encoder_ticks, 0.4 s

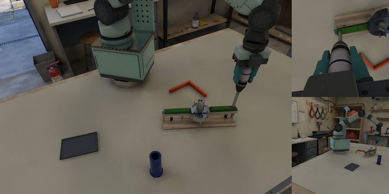R joints -71 50 4 72 -4 58 58, 170 542 221, 0 0 -100, 32 -95 0, 37. Camera 799 422 670, -68 -28 -68, -32 94 -7
1241,2618,2099,2873,2004,2706,2703,37

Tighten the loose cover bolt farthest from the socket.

1241,2621,2098,2878,2003,2695,2703,27
